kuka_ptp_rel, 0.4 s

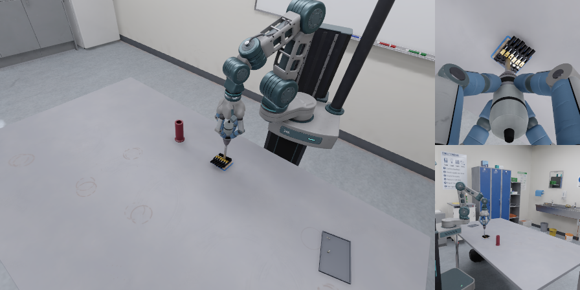R joints 37 1 -14 143 0 51 74, 365 -231 174, 0 0 -100, -36 -93 0, 27, tips 0 -24 155, 24 0 155, 0 23 154, -23 0 154. Torso joints 573. Base. Camera 1090 -16 785, -70 -24 -67, -39 92 7

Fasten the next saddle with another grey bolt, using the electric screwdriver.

PTP_REL {A1 -0.14, A2 0.01, A3 -0.33, A4 -0.09, A5 -0.01, A6 0.42, A7 0.14}
GRIP(12.7)
SET_index({index_x 0.1, index_y -2.0, index_z 1.1})
SET_middle({middle_x 1.0, middle_y 0.0, middle_z 0.0})
SET_ring({ring_x 0.1, ring_y -2.0, ring_z 1.0})
